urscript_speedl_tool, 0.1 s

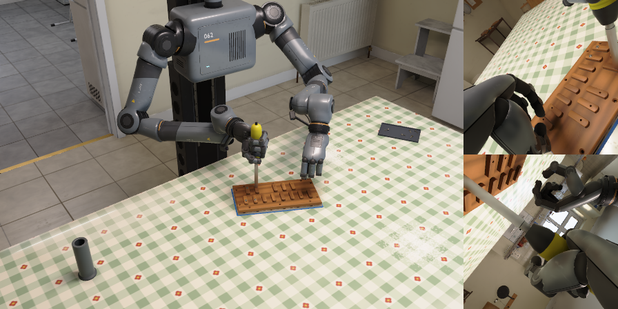R 55 771 1162, -4 3 -100, 100 0 -4, 0, tips 38 58 105, 24 36 71, 6 36 70, -12 32 64. L 223 879 1218, -1 100 0, 23 1 97, 1, tips 18 -34 107, 25 -59 109, 6 -44 75, -13 -40 67. Base. Camera 950, -1 55 84, 100 2 0

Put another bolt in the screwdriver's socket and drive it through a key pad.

speedl(in_tool([0.000, 0.000, 0.000, 0.00, 0.00, 0.00]), a=5) # right
rq_move(255) # right
set_thumb([0.000, 0.000, 0.000]) # right
set_index([0.000, 0.000, 0.000]) # right
set_middle([0.000, 0.000, 0.000]) # right
set_ring([0.000, 0.000, 0.000]) # right
speedl(in_tool([-0.005, 0.006, 0.002, 0.00, 0.00, 0.00]), a=5) # left
rq_move(252) # left
set_thumb([0.000, 0.000, 0.000]) # left
set_index([0.000, 0.000, 0.000]) # left
set_middle([0.000, 0.000, 0.000]) # left
set_ring([0.000, 0.000, 0.000]) # left
set_base([0.000, 0.000, 0.00])
